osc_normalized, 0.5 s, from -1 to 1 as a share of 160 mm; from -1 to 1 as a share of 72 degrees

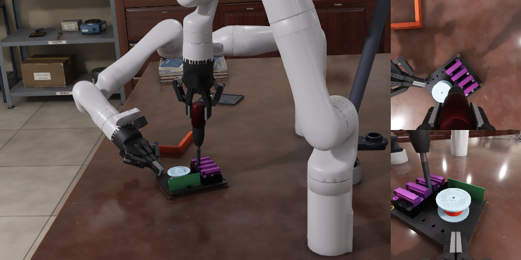R 492 -9 797, -70 52 -49, 59 81 2, 0. L 362 17 967, 6 -10 -99, -97 23 -8, 37. Camera 175 1571 1524, 12 -92 -36, -99 -10 -7

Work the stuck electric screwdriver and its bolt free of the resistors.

[0.000, 0.000, 0.000, 0.000, 0.000, 0.000, 1.00, 0.000, 0.000, 0.000, 0.000, 0.000, 0.000, 0.35]
